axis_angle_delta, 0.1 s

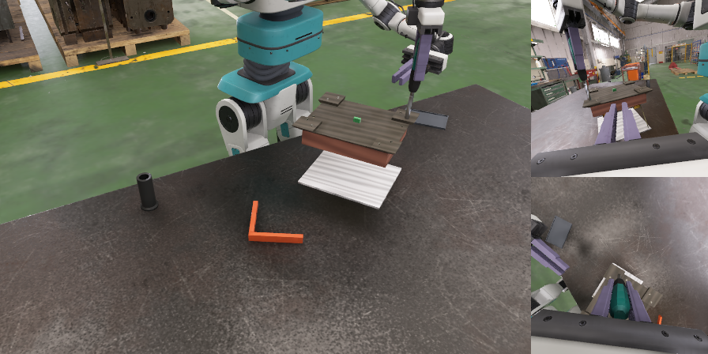R 568 -76 323, 3 3 -100, 61 -79 0, 27. L 448 70 220, -1 -99 -14, -100 1 0, 13. Base. Camera 1045 -1125 802, -56 58 -59, 72 69 0

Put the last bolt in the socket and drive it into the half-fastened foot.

right position: -0.1 0.2 -0.2; rotation: 0.00 0.00 1.00 22.5; gripper: 0.0
left position: 0.0 0.0 0.0; rotation: 0.05 0.95 -0.32 0.1
base: 0.0 0.0 0.0
